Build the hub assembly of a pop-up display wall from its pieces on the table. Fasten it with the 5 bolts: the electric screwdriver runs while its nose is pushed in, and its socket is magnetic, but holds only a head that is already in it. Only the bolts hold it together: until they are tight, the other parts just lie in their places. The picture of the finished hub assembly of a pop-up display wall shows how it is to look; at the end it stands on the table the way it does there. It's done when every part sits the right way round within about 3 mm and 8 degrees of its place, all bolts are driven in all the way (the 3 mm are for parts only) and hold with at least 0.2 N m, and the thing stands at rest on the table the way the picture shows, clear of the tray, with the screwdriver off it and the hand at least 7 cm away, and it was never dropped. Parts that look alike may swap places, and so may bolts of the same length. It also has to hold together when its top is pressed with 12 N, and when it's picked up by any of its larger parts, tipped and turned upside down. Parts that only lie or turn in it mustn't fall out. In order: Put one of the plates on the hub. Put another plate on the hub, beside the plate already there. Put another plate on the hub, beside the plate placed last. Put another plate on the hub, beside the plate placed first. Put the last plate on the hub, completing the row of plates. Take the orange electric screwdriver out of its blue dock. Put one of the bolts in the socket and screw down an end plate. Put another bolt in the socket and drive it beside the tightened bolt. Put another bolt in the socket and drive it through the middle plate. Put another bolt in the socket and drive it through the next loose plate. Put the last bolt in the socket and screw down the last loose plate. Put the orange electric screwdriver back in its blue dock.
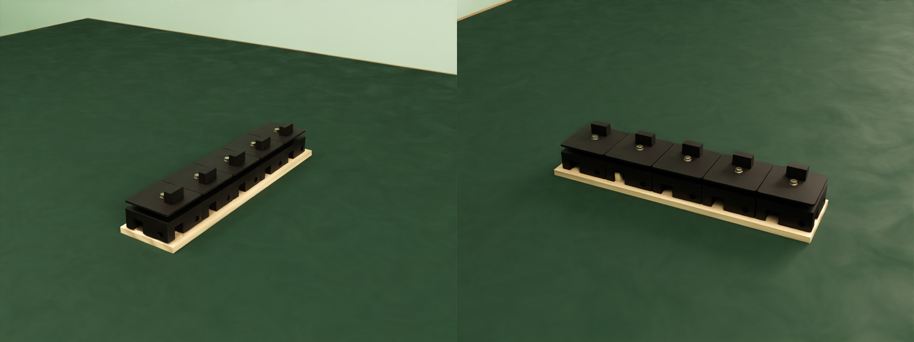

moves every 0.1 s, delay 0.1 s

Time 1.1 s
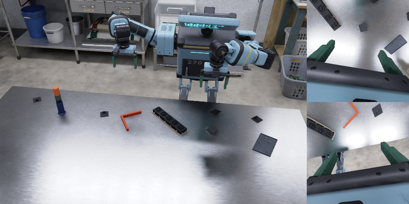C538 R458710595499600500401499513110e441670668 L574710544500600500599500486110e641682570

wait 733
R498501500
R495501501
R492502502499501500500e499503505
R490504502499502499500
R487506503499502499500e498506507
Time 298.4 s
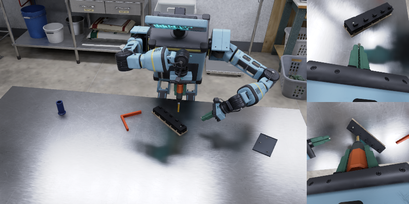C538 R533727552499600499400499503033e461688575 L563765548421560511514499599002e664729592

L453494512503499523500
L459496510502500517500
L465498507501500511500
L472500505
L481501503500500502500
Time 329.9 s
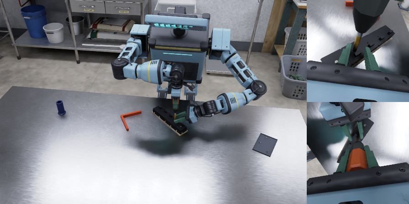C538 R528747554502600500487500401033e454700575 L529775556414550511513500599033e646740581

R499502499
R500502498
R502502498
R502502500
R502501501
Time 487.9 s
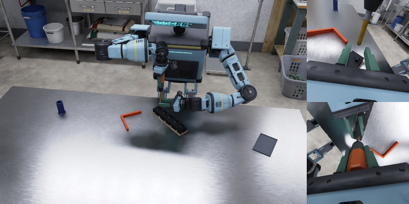C538 R508731583499600499461499408033e432680587 L509764584410524537538500592033e633746579

R499504501 L498509503497500494500
R497511501 L496515505495500489500
R495518502 L494520506494500485500
R494520502 L494520506494500485500
R495518502 L496515504495500489500
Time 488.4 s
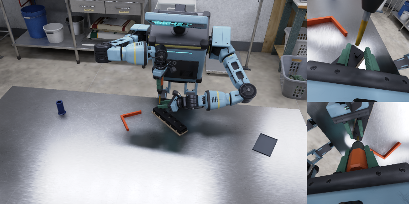C538 R507737584499600499462499408033e431683587 L507771586416542535538500592033e630739572

R498513502 L498509502497500493500
R499508501 L500504501
R499504500
hold
hold
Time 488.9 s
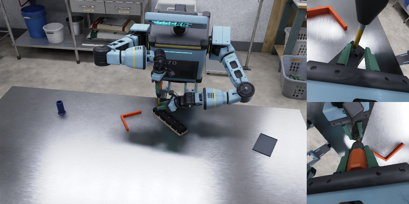C538 R506743585499600499462499408033e429688587 L506775587420550533538500592033e626734568

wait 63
R500501501
R500502501
R500503500
R500503500
R501504501
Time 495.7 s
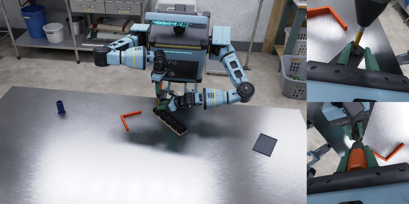C538 R505744585499600499462499408033e429688587 L506775587420550533538500592033e626734568

R501503501
hold
R500500500
hold
hold
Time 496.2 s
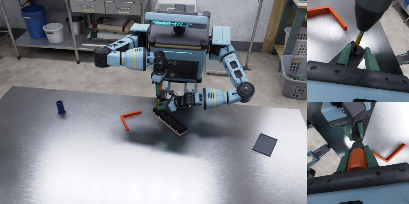C538 R506746585499600499462499408033e429689587 L506775587420550533538500592033e626734568

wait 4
R500498500
R500499500
hold
R500501500
R499501500
hold
hold
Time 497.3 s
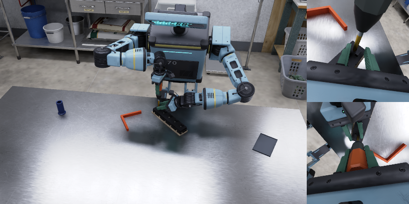C538 R505746585499600499461499408033e429690587 L506775587420550533538500592033e626734568

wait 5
R501500500
hold
R501501500
R501502500
R501503500
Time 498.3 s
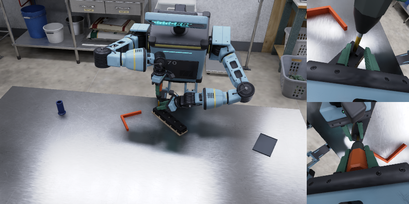C538 R506747585499600499462499408033e429690587 L506775587420550533538500592033e626734568

R502502500500500499500
hold
R501502501
R500502501
R499502501
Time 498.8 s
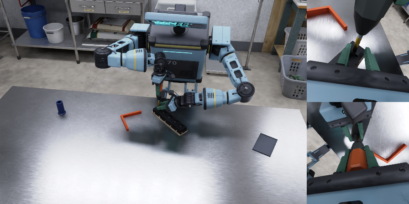C538 R506748585499600499461498408033e430690587 L506775587420550533538500592033e626734568

R498501501
R498501500
R499501499
R500501498
R501501498
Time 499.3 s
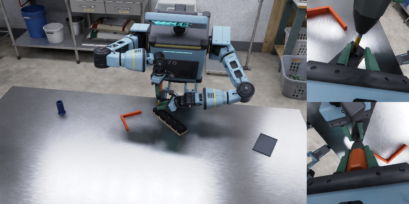C538 R505747585500600499462499408033e428691588 L506775587420550533538500592033e626734568

hold
R502502499
R503502500
R503501501
R502501502
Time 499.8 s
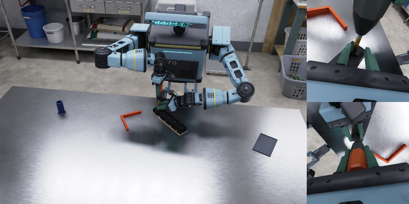C538 R506748585499600500461499408033e430691587 L506775587420550533538500592033e626734568

R501501502
hold
hold
R501502500
hold
hold
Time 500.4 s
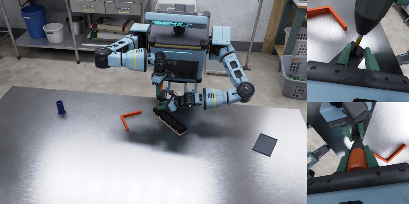C538 R506747585499600499462498408033e430690587 L506775587420550533538500592033e626734568

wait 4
R500502500
R500503499
R500504499
R501504499
hold
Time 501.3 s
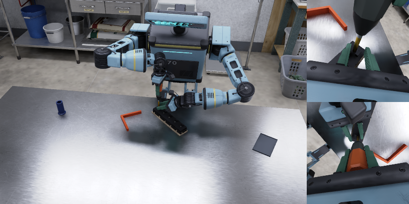C538 R506748585499600499462499408033e429691587 L506775587420550533538500592033e626734568

hold
hold
R500504499
hold
hold
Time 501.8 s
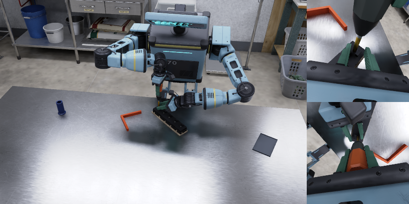C538 R506748585499600500462499408033e429691587 L506775587420550533538500592033e626734568

hold
hold
R501503500
hold
hold
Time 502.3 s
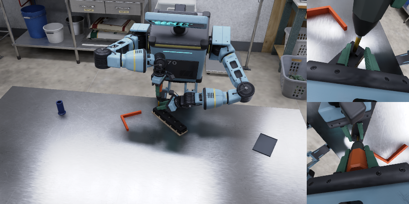C538 R506748585499600499461499408033e429691587 L506775587420550533538500592033e626734568

hold
R501504499
hold
hold
R501504500
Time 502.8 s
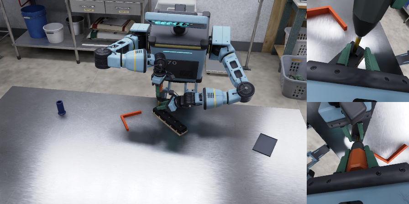C538 R506748585499600500462499408033e430691587 L506775587420550533538500592033e626734568

hold
R501505500
R500505499
R499505499 L500501499
hold
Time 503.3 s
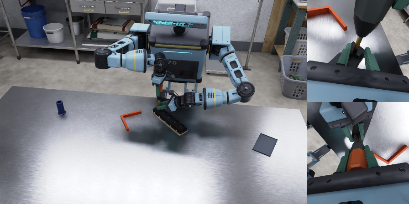C538 R506748585500600500462500408033e429692587 L506775587420550533538500592033e626734568

R500499499500500500500 L500500500
R500499499
hold
hold
hold
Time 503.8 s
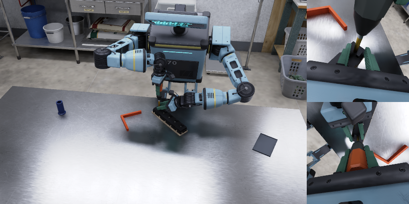C538 R506748585500600500462500408033e429691587 L506775587420550533538500592033e626734568

hold
R499501500499501500500
R499499499
R499498499
R500498499499500501500
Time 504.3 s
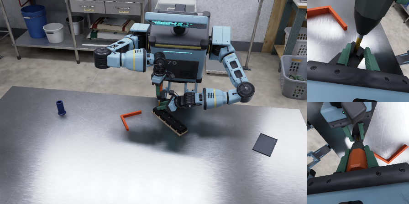C538 R506747585500600500461500408033e429691587 L506775587420550533538500592033e626734568

hold
hold
hold
hold
hold
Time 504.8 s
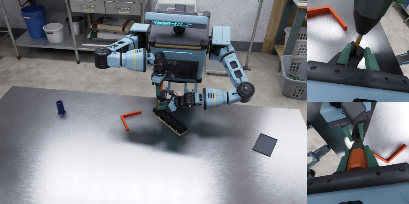C538 R506747585500600500461500408033e429691587 L506775587420550533538500592033e626734568

L500500500
R500499500
R501499500
hold
R501498499
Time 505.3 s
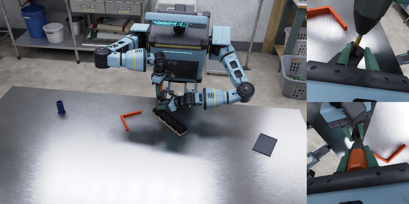C538 R506747585500600499461499408033e429691587 L506775587420550533538500592033e626734568

R500497500
hold
R499498501
R499499501
hold
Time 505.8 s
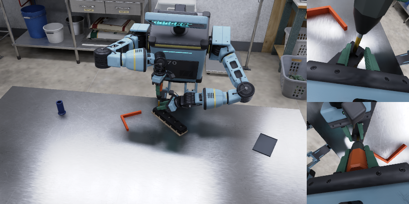C538 R506747585500600499461499408033e429691587 L506775587420550533538500592033e626734568

hold
hold
R500495500
R501491499
R502488499
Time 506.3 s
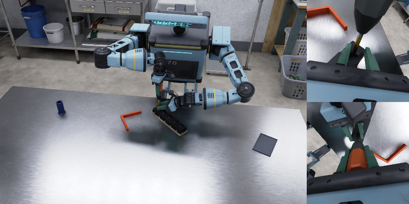C538 R506746585500600499461499408033e429690587 L506775587420550533538500592033e626734568

R502491499
R501496499
R500499500
hold
hold
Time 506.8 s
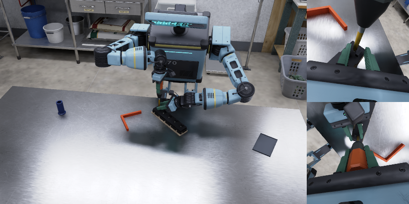C538 R507743584500600499461499408033e430689587 L506775587420550533538500592033e626734568

hold
hold
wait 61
R499500501
R499502501
R498503501
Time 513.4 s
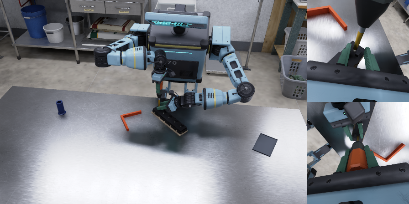C538 R506744585500600499461499408033e429689587 L506775587420550533538500592033e626734568

R499503501
R499503501
R500502500
hold
hold
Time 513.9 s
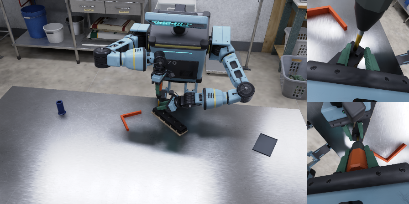C538 R506746585500600499461499408033e429690587 L506775587420550533538500592033e626734568

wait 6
R500500501
R499500501
hold
R500500500
R500501500
R500501500
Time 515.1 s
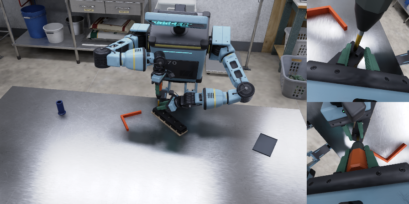C538 R506746585500600499461499408033e429690587 L506775587420550533538500592033e626734568

hold
hold
hold
hold
hold
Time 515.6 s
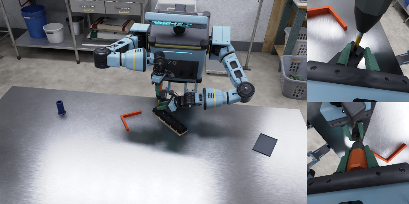C538 R506747585500600499461499408033e429691587 L506775587420550533538500592033e626734568

hold
hold
R500500500
R499500499
R498502499
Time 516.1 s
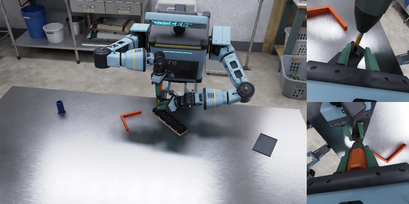C538 R506747585500600499461499408033e429691587 L506775587420550533538500592033e626734568

R499503499
R499504499
hold
R498504499
R500503499
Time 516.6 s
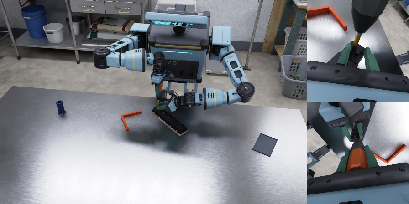C538 R505747584500600499461499408033e428691588 L506775587420550533538500592033e626734568

R501503500
R502503501
R501503503
R500503504
R499503504
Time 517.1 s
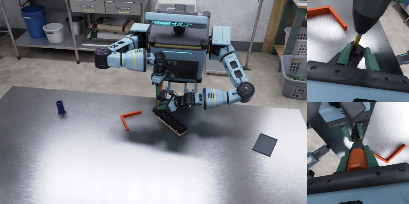C538 R506747585499600498461497408033e429691587 L506775587420550533538500592033e626734568

R497503503
R497503502
R497503501
R498503500
R499503499
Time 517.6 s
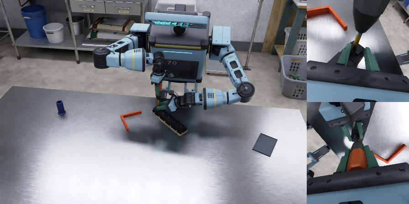C538 R505747585501600498461499408033e428692588 L506775587420550533538500592033e626734568

R500503499
R501503499
R501503500
hold
R500503501
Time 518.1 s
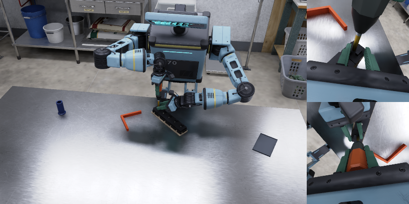C538 R506747584499600499461499408033e429691587 L506775587420550533538500592033e626734568

hold
hold
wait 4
R500502501
R500501501
R500500501
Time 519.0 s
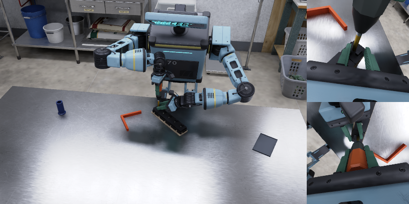C538 R506747585499600498461498408033e429691587 L506775587420550533538500592033e626734568

R500499501
R499499500
hold
R499501501
hold
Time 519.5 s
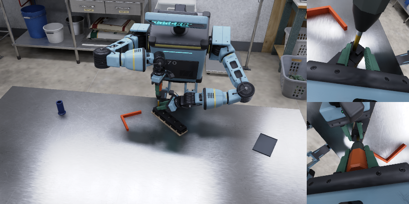C538 R505746585500600499461499408033e428691587 L506775587420550533538500592033e626734568

hold
hold
hold
R500498500
R500495499
R501491499
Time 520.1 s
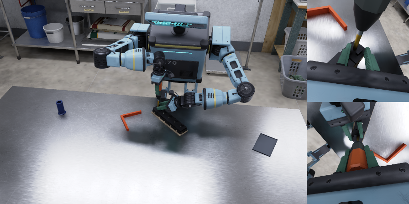C538 R505746585500600499461499408033e429691587 L506775587420550533538500592033e626734568

R502489499
R502492499
hold
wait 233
R500498500
R500493500
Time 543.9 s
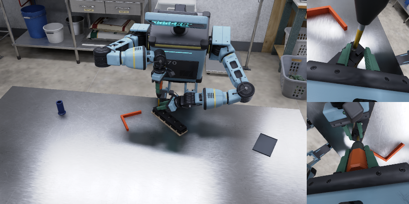C538 R506743584500600499461499408033e429689587 L506775587420550533538500592033e626734568

R499486501e499489503
R493477501 Le500500500
R483471501e484484514
R469473503
R458474503 L499495499
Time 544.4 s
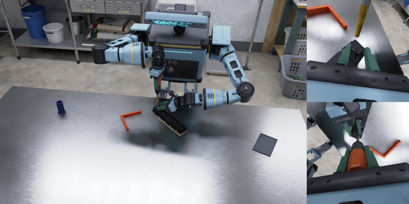C538 R501732585500600499461499408033e422683593 L506775587420550533538500592033e626733568

R450482504 L500496501
R448482503 L500489500
R452485504 L501486500498501499500
R458488504 L501486500495503499500
R466491503 L500489500492504498500
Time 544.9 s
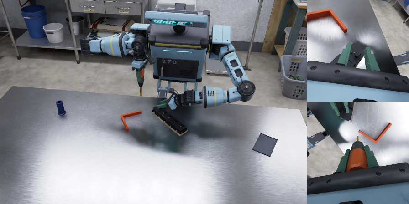C538 R475723587500600499461499408033e403685616 L506770587421552533539502592033e626730566

R473493502 L500493501489506496503
R481494501 L500495501485509495500
R489495501 L500495501482511494496
R495497500 L501496501477516491500
L502497500473521489500
